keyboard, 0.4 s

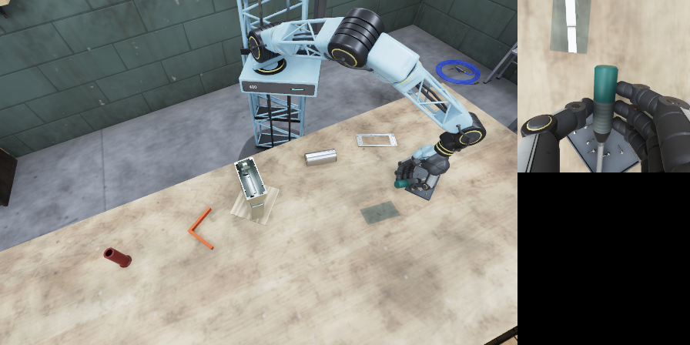R 517 908 542, -28 96 -8, -30 -1 95, 25, tips 0 -25 176, 30 24 178, 0 24 178, -30 23 178. Base. Camera 970, -8 82 56, 100 10 0

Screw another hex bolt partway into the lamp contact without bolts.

> d4 s6 q3 x15
